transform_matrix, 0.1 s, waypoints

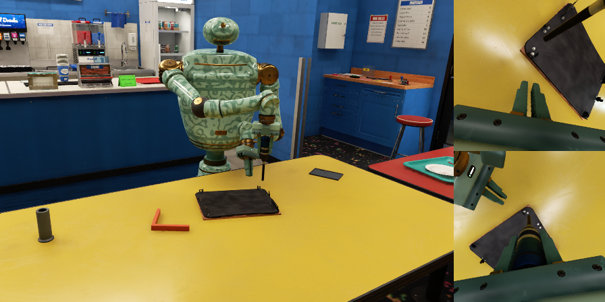R 464 129 197, 2 -1 -100, 33 94 0, 36. L 376 92 62, 57 -4 -82, 47 -80 36, 8. Base. Camera 1896 -332 661, -93 19 -30, 19 98 3
right matrix: -0.942 0.335 0.023 0.464 0.335 0.942 -0.006 0.129 -0.023 0.002 -1.000 0.197; gripper: 0.036
left matrix: 0.673 0.470 0.571 0.376 0.593 -0.805 -0.036 0.092 0.442 0.363 -0.820 0.062; gripper: 0.008
base: 0.000 0.000 0.000

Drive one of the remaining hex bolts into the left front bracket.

right matrix: -0.942 0.334 0.021 0.464 0.335 0.942 0.002 0.129 -0.019 0.009 -1.000 0.198; gripper: 0.000
left matrix: 0.499 0.724 0.476 0.326 0.839 -0.542 -0.054 0.181 0.218 0.426 -0.878 0.060; gripper: 0.009
base: 0.000 0.000 -0.002
